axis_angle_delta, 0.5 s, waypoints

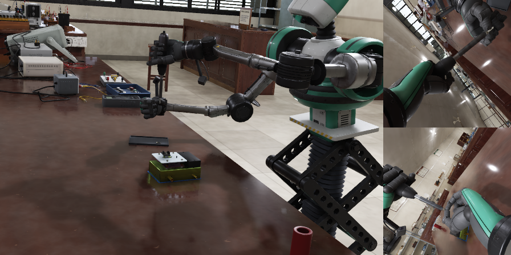R 591 -147 184, -21 95 24, 98 21 0, 0, tips 18 40 106, 19 53 108, 7 44 64, -10 42 58, -22 41 52. L 654 -153 335, 99 -8 -11, 10 98 15, 0, tips 35 -64 103, 20 -39 66, 5 -38 66, -9 -34 62, -22 -32 59. Base. Camera 1105 1400 540, -37 -89 -26, -93 36 8

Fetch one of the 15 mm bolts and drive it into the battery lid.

right position: 0.0 0.0 0.6; rotation: -0.02 0.01 -1.00 5.5; thumb: 0.1 0.3 -0.1; index: 0.1 -0.3 -0.2; middle: 0.0 0.0 0.0; ring: 0.0 0.0 0.0; little: 0.0 0.0 0.0
left position: -0.1 0.0 0.1; rotation: -0.26 0.96 0.09 0.3; thumb: 0.0 -0.1 -0.1; index: 0.0 -0.6 -0.9; middle: 0.0 -0.8 -0.6; ring: -0.1 -0.8 -0.7; little: 0.0 -1.0 -1.1
base: 0.0 0.0 0.0
